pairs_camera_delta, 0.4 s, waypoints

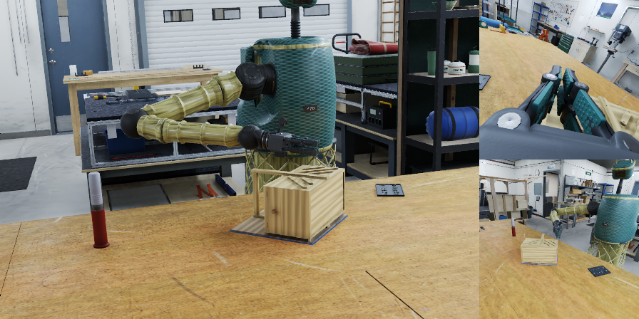R 243 -40 1923, 89 16 -42, -44 17 -88, 6. Base. Camera 626, -5 -97 -22

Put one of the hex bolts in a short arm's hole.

position x=-26 y=+0 z=-19 rotation rx=-1.5 ry=+2.2 rz=-5.4 grip=-6 | base forward=+0 left=+0 turn_left=+0.0
